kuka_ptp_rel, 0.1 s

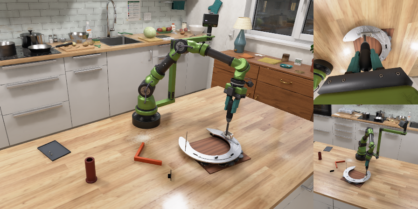R joints -43 32 -21 74 -25 95 86, 425 206 201, -1 -15 -99, 100 -1 -1, 30. Camera 1101 -796 747, -71 56 -42, 61 79 3

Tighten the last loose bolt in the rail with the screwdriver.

PTP_REL {A1 0.00, A2 0.00, A3 -0.01, A4 0.11, A5 0.06, A6 -0.13, A7 0.04}
GRIP(0.0)
